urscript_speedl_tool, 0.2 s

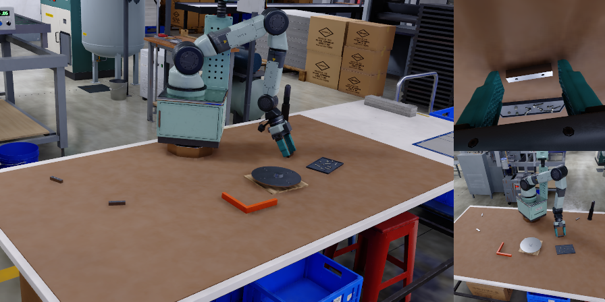R 309 719 1996, 46 85 -24, 46 0 89, 64. Camera 739, 2 35 94, 100 -7 0

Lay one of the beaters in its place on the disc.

speedl(in_tool([-0.002, 0.000, 0.005, -0.02, 0.54, 0.02]), a=5)
rq_move(80)
